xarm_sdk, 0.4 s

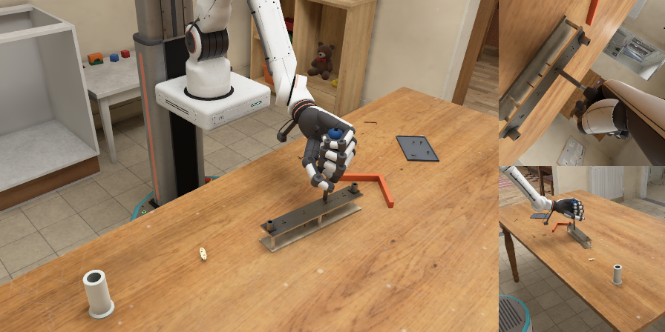R 724 -229 165, 48 -86 -17, 83 51 -21, 0, tips 49 91 145, 29 59 91, 8 55 93, -14 49 87, -30 47 84. Base. Camera 1178 -887 717, -60 58 -55, 69 72 1
arm.set_servo_cartesian([723.6, -228.6, 165.5, -129.0, 74.1, 171.6])
arm.set_gripper_position(0)
arm.move_thumb(49.4, 91.4, 145.3)
arm.move_index(29.0, 58.8, 91.2)
arm.move_middle(7.8, 54.6, 93.2)
arm.move_ring(-13.5, 49.2, 87.3)
arm.move_little(-30.0, 47.1, 83.8)
base.move(0.0, 0.0, 0.0)

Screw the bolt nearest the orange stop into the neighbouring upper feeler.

arm.set_servo_cartesian([721.0, -226.4, 160.0, -129.5, 72.9, 171.6])
arm.move_thumb(49.0, 92.2, 144.9)
arm.move_index(29.7, 65.7, 82.5)
arm.move_middle(7.5, 63.6, 85.3)
arm.move_ring(-15.5, 57.3, 77.3)
arm.move_little(-31.8, 57.0, 68.5)
base.move(0.0, 0.1, 0.0)
